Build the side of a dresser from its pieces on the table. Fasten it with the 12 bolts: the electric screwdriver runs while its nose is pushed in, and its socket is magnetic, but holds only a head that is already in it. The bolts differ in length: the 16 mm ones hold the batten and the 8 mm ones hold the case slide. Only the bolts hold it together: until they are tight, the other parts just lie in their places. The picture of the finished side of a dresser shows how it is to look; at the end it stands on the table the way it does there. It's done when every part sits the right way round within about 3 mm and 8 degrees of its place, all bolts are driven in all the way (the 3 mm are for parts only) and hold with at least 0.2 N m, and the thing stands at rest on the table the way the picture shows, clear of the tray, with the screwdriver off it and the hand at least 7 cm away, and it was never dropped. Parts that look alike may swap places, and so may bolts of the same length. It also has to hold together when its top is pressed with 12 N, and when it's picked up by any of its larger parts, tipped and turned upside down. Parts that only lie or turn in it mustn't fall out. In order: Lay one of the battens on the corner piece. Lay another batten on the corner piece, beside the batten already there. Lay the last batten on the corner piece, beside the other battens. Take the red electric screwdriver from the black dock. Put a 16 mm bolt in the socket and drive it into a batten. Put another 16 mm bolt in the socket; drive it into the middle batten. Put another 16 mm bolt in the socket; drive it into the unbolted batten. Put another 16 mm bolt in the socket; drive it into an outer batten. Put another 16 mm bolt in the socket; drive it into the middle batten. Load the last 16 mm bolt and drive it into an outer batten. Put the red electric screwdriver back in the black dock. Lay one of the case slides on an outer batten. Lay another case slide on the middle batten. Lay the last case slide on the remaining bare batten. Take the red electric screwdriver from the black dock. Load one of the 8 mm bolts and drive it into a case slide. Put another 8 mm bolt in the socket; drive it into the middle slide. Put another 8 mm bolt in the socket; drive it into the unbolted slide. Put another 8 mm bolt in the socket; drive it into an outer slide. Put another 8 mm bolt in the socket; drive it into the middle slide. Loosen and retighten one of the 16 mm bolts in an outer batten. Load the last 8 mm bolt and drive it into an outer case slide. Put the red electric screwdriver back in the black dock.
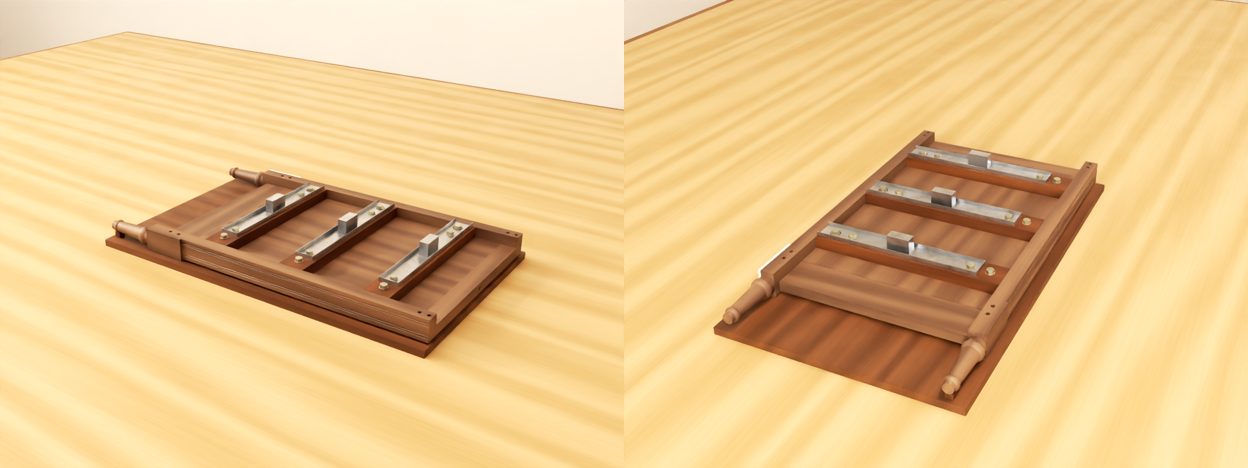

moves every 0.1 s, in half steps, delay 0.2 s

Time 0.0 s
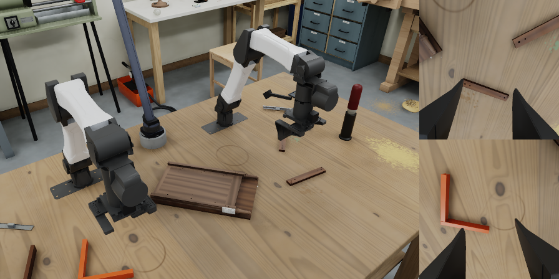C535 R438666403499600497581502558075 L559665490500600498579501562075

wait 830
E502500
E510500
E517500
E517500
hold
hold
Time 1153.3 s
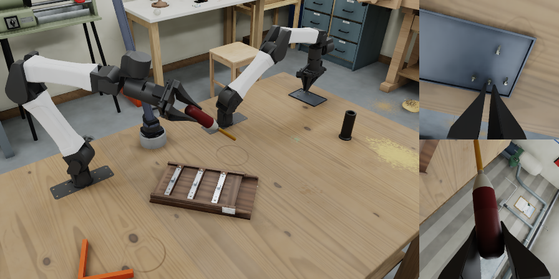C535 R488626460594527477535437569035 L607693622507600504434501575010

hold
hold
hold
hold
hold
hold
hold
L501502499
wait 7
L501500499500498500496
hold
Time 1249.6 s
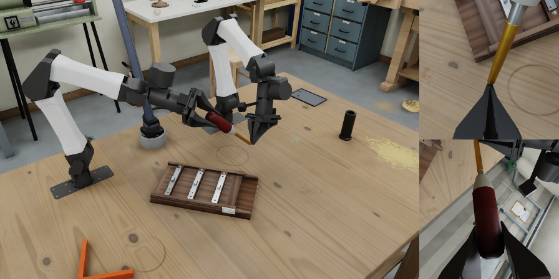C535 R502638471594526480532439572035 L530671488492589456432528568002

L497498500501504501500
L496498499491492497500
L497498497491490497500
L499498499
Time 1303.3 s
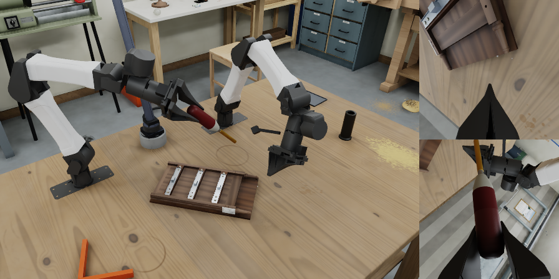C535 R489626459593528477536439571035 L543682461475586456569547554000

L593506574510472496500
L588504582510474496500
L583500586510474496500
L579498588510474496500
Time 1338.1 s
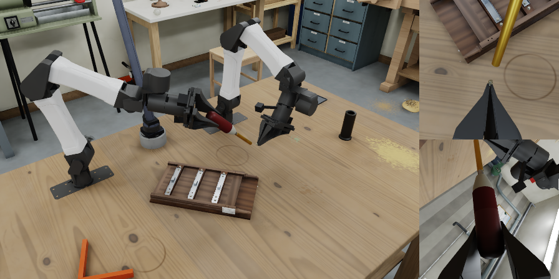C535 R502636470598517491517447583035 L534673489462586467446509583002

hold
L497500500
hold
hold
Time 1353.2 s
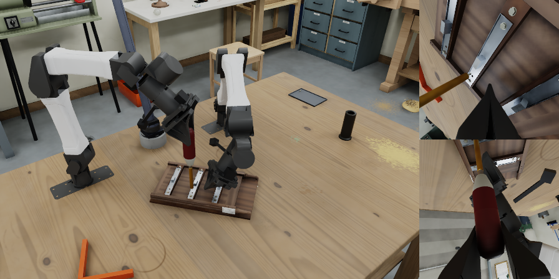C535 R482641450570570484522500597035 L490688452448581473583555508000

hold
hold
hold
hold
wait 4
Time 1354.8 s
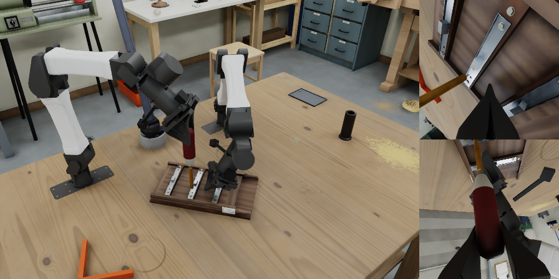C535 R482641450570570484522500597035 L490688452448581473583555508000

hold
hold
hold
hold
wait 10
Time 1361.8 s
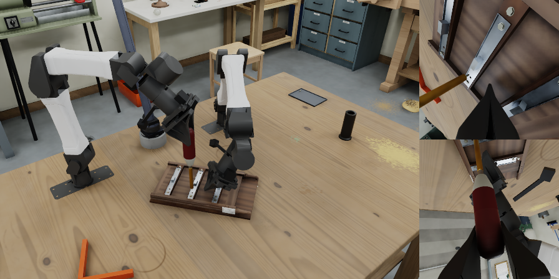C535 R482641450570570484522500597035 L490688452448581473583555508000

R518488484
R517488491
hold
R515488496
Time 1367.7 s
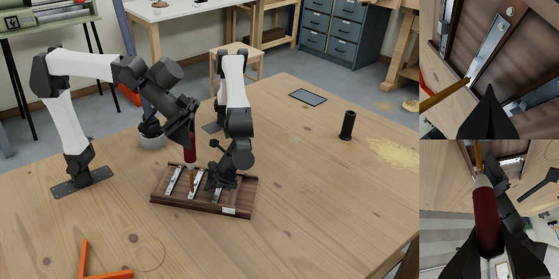C535 R483643448569570484522500597035 L490688452448581473583555508000

R513488496
R511490497
R511492497498498493500
R511494497499500496500
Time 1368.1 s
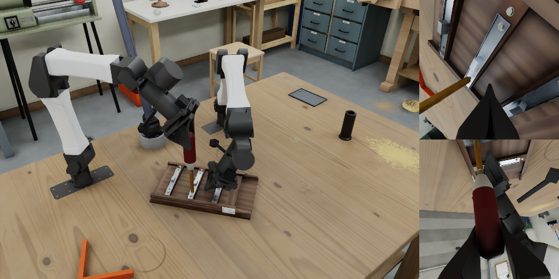C535 R483643448570570484522500598035 L490688452448581473583555508000

R508496497
R506498497499500499500
R504498499
hold
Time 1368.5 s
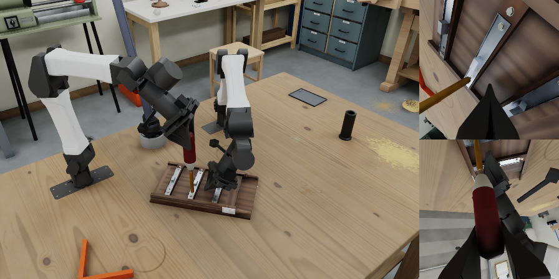C535 R483643448570570484522500598035 L490688452448581473583555508000

hold
hold
hold
hold
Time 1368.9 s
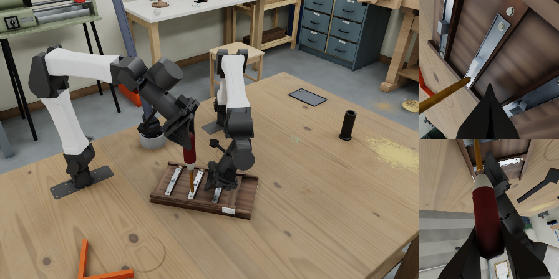C535 R483643448570570484522500598035 L490688452448581473583555508000

hold
hold
hold
hold
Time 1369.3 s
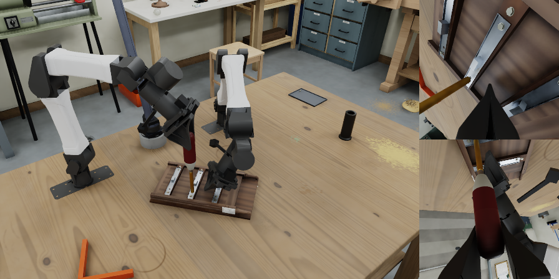C535 R483643448570570484522500598035 L490688452448581473583555508000

hold
hold
hold
hold
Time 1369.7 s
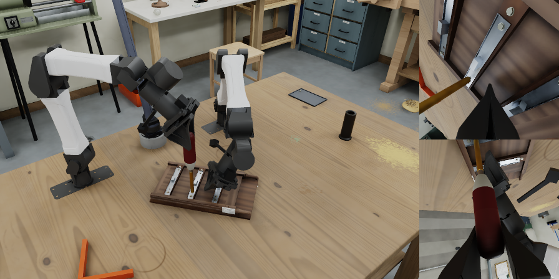C535 R483643448570570484522500598035 L490688452448581473583555508000

hold
hold
hold
hold
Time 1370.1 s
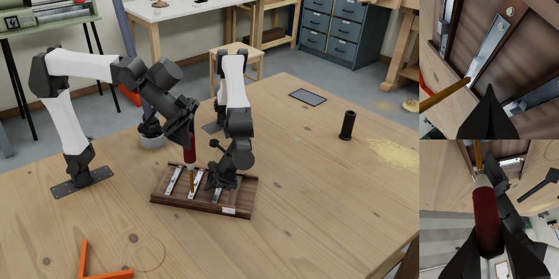C535 R483643448570570484522500598035 L490688452448581473583555508000

hold
hold
hold
hold
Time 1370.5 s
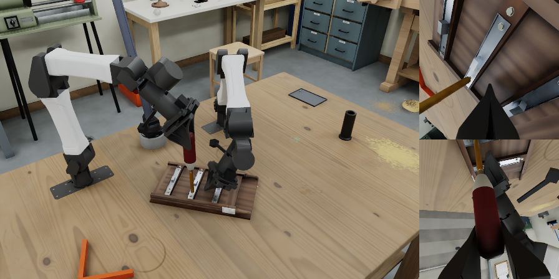C535 R483643448570570484522500598035 L490688452448581473583555508000

hold
hold
hold
hold
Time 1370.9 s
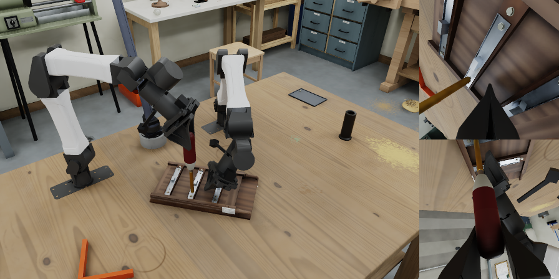C535 R483643448570570484522500598035 L490688452448581473583555508000

hold
hold
hold
hold
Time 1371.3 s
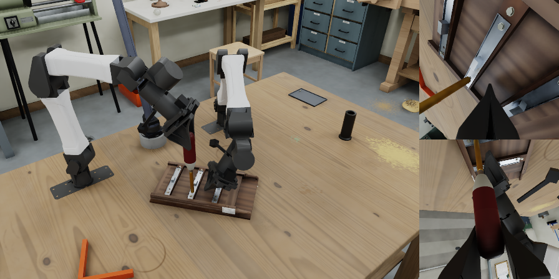C535 R483643448570570484522500598035 L490688452448581473583555508000

hold
hold
hold
hold
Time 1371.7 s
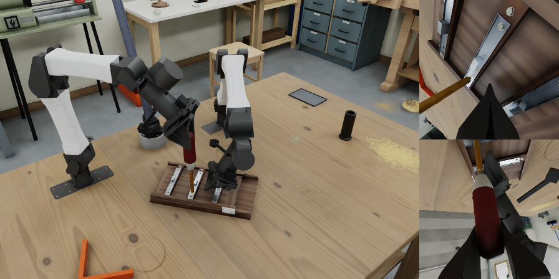C535 R483643448570570484522500598035 L490688452448581473583555508000

hold
hold
hold
hold
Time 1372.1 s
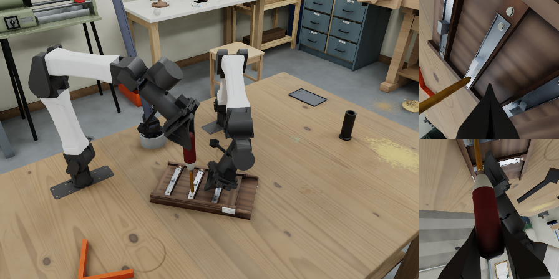C535 R483643448570570484522500598035 L490688452448581473583555508000

hold
hold
hold
hold
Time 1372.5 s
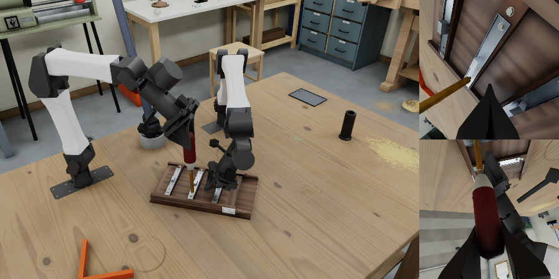C535 R483643448570570484522500598035 L490688452448581473583555508000

hold
hold
hold
hold
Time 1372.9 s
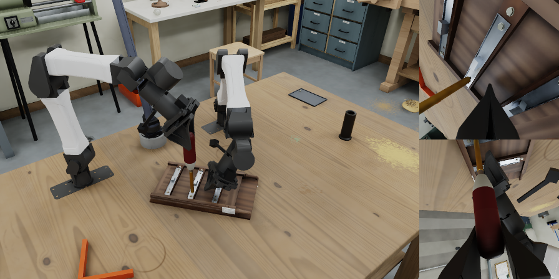C535 R483643448570570484522500598035 L490688452448581473583555508000

hold
hold
hold
hold
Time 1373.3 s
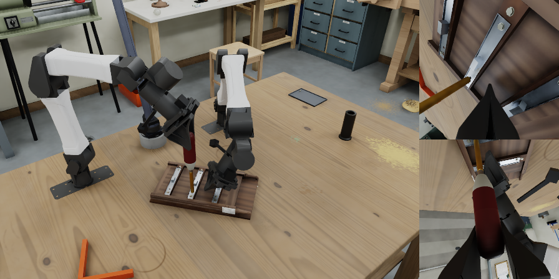C535 R483643448570570484522500598035 L490688452448581473583555508000

R504496499
R508488497497500494500
R513482496497500492500
R513482493
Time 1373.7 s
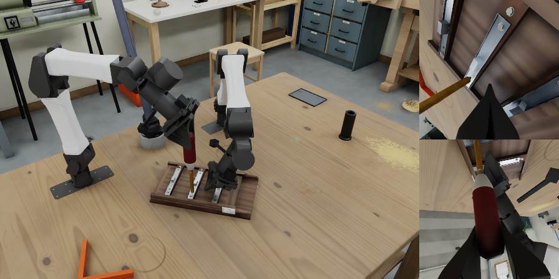C535 R483643448570570484522500598035 L490688452448581473583555508000

R511484494
hold
R513486498
R513486496
R513488493
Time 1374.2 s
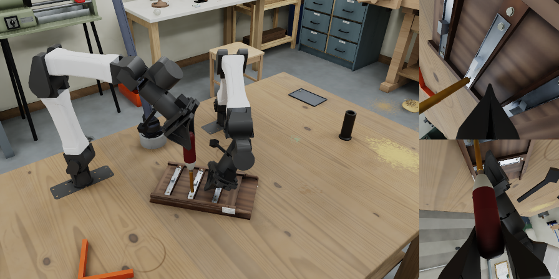C535 R483643448570570484522500598035 L490688452448581473583555508000

R514488497
R514488500
R513488498
R513490498498500493500
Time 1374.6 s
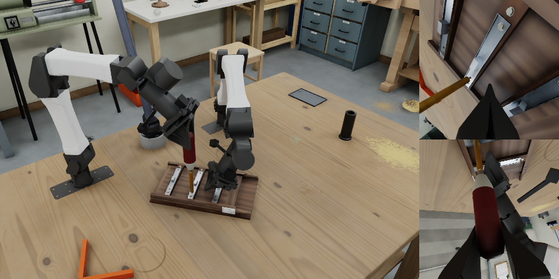C535 R483643448570570484522500598035 L490688452448581473583555508000

R511494497
R508496497499500496500
R507500498
R506502497499500499500
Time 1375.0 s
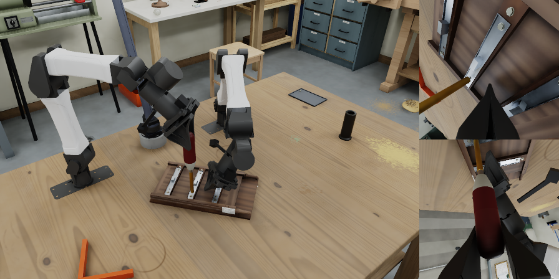C535 R483643448570570484522500598035 L490688452448581473583555508000

hold
R506500497
hold
hold
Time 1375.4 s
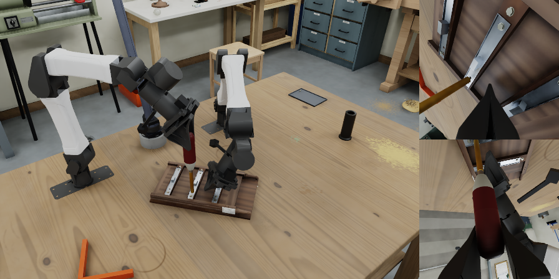C535 R483643448570570484522500598035 L490688452448581473583555508000

hold
hold
hold
hold
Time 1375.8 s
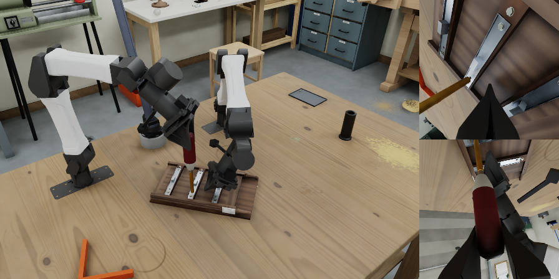C535 R483643448570570484522500598035 L490688452448581473583555508000

hold
hold
hold
hold
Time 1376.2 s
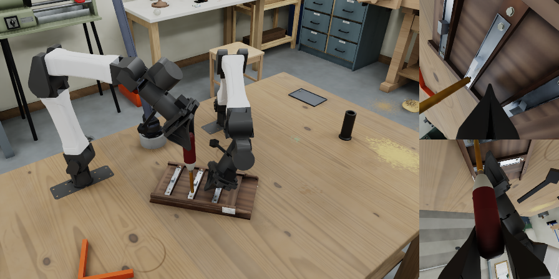C535 R483643448570570484522500598035 L490688452448581473583555508000

hold
hold
hold
hold
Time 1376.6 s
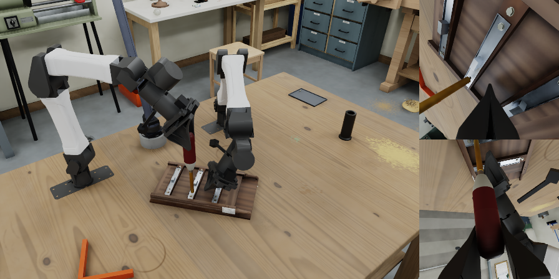C535 R483643448570570484522500598035 L490688452448581473583555508000

hold
hold
hold
hold
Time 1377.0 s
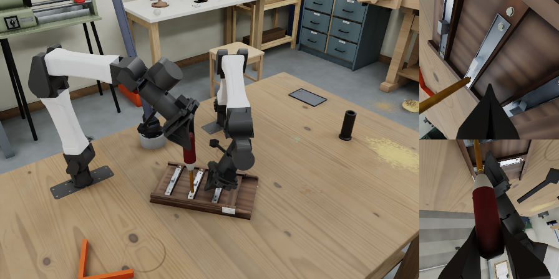C535 R483643448570570484522500598035 L490688452448581473583555508000

hold
hold
hold
hold
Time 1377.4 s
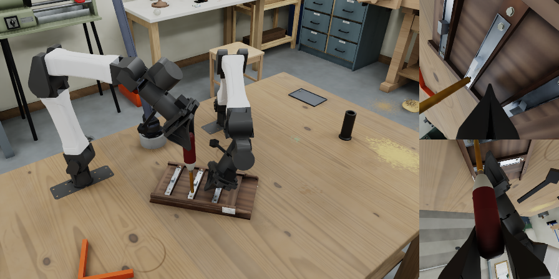C535 R483643448570570484522500598035 L490688452448581473583555508000

hold
hold
hold
hold
